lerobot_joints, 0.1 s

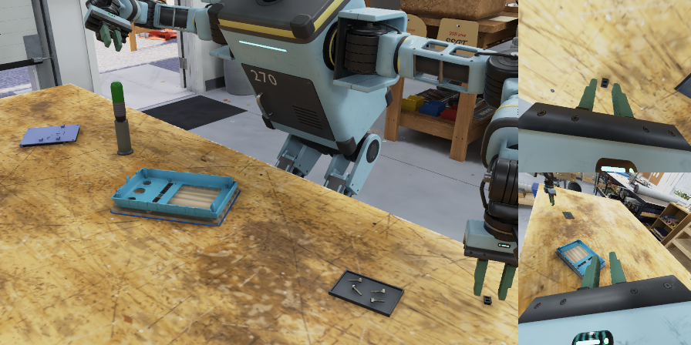R joints 113 85 -68 124 137 -42 110, 461 -240 336, 40 85 -34, 86 -21 47, 18. L joints 122 96 -109 77 -86 73 7, 332 714 28, 0 0 -100, 46 -89 0, 28. Torso joints 362. Base. Camera 1108 933 597, -63 -64 -44, -71 71 -1
{"right_j1.pos": 113.0, "right_j2.pos": 85.4, "right_j3.pos": -68.0, "right_j4.pos": 123.5, "right_j5.pos": 136.6, "right_j6.pos": -41.5, "right_j7.pos": 109.6, "right_grip.pos": 16, "left_j1.pos": 122.1, "left_j2.pos": 96.2, "left_j3.pos": -108.9, "left_j4.pos": 77.1, "left_j5.pos": -86.3, "left_j6.pos": 73.2, "left_j7.pos": 7.4, "left_grip.pos": 25, "t1.pos": 361.6, "forward.pos": 0.0, "left.pos": 0.0, "turn_left.pos": 0.0}

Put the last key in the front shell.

{"right_j1.pos": 113.0, "right_j2.pos": 85.4, "right_j3.pos": -68.0, "right_j4.pos": 123.6, "right_j5.pos": 136.5, "right_j6.pos": -41.5, "right_j7.pos": 109.6, "right_grip.pos": 16, "left_j1.pos": 122.1, "left_j2.pos": 96.2, "left_j3.pos": -108.9, "left_j4.pos": 77.1, "left_j5.pos": -86.3, "left_j6.pos": 73.2, "left_j7.pos": 7.4, "left_grip.pos": 21, "t1.pos": 361.6, "forward.pos": 0.0, "left.pos": 0.1, "turn_left.pos": 0.0}
